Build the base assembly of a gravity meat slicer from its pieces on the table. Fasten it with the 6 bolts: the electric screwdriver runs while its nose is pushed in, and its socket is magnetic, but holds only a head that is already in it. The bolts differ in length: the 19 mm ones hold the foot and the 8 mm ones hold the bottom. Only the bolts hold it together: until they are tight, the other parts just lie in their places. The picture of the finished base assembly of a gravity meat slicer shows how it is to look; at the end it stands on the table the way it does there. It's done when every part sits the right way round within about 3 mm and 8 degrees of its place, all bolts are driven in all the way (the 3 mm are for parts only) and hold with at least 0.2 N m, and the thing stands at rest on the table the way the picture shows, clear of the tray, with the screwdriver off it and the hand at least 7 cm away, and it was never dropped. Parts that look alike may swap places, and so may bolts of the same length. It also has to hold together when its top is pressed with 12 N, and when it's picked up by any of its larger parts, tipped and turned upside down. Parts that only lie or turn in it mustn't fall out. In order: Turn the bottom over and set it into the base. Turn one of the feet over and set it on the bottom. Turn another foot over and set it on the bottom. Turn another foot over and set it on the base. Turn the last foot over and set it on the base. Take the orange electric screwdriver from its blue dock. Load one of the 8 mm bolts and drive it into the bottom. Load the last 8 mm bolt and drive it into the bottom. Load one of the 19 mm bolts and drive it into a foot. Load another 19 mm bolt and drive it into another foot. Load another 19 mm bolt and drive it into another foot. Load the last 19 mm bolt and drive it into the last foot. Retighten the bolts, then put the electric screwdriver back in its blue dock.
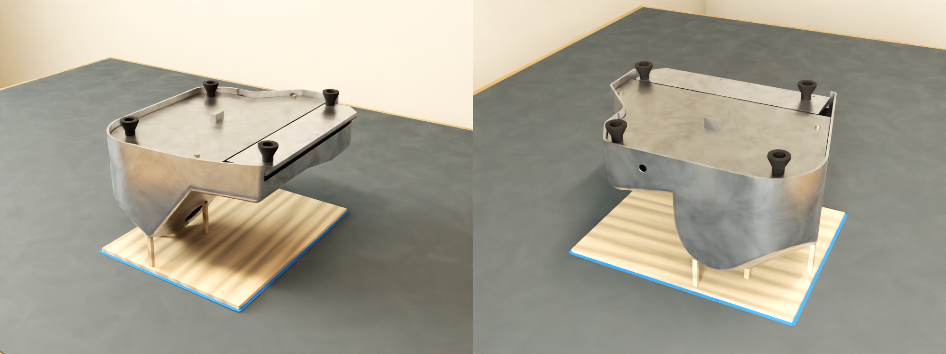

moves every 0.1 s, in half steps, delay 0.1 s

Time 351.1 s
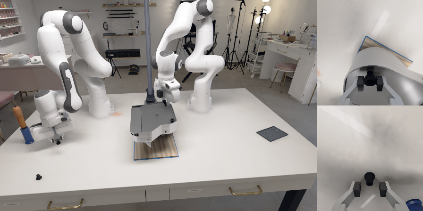C528 R354669466500600500417499444033e377521510 L507629498499600501556501417022e557512582

hold
R502500500500500500496
R502500500500500500464
hold
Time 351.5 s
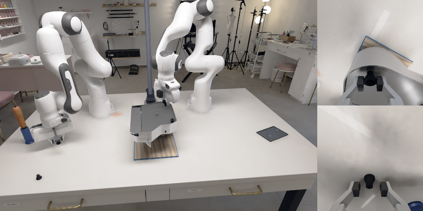C528 R354670466500600499417499444030e377521510 L507630498499600501556501417022e557512582

hold
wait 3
L500500500500500500515
L500500500500500500512
hold
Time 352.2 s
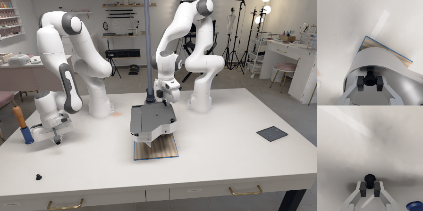C528 R355670466500600499417499444013e377521510 L507630498499600501556501417022e557512582

hold
hold
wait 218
R500498500 L500498500
R500486500 L500488500
